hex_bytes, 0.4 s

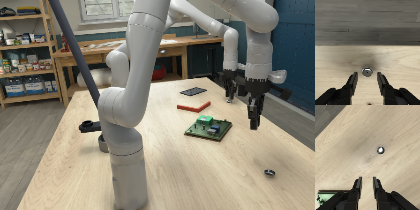R 289 354 759, 0 100 0, -52 0 -85, 25. L 363 460 1348, 0 100 0, 16 0 -99, 45. Camera 1265, -2 34 94, 100 7 0

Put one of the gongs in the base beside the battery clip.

800801800800800800B5F8057FD8B880080080077F
